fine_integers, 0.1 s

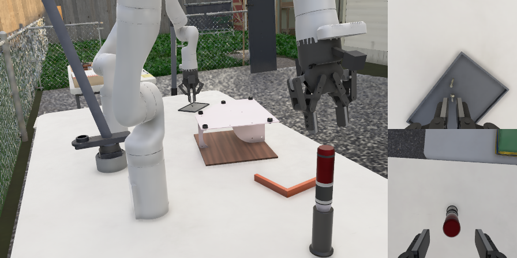R 351 -638 286, 2 -22 -97, -100 -6 0, 60. L 464 564 49, 0 0 -100, 98 -19 0, 10. Camera -79 -1207 510, 28 91 -32, 95 -31 -6
35104,-63806,28559,21720,-20356,2496,6043,46358,56396,4863,24174,20022,-35,1028

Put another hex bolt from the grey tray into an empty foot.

35113,-63796,28562,21722,-20355,2497,6042,46446,56503,3463,24165,20013,4,1028
